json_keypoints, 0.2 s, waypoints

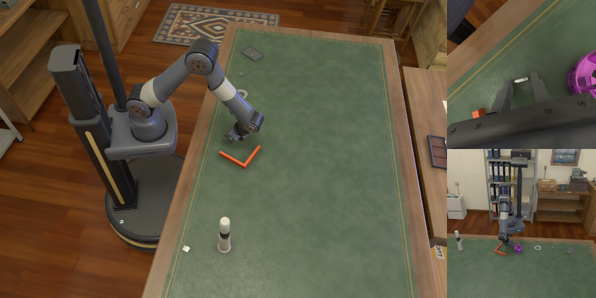R 399 -62 19, -39 38 -84, 70 72 0, 34. Base. Camera 256 -999 1205, 8 59 -80, 99 -13 0
{"arm": {"points": [445.5, -108.1, 119.5, 379.9, -81.4, 19.0, 417.7, -42.6, 19.2]}, "base": [0.0, 0.0, 0.000]}

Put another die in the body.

{"arm": {"points": [395.4, -58.1, 140.0, 373.5, -75.4, 20.2, 411.0, -36.4, 20.0]}}
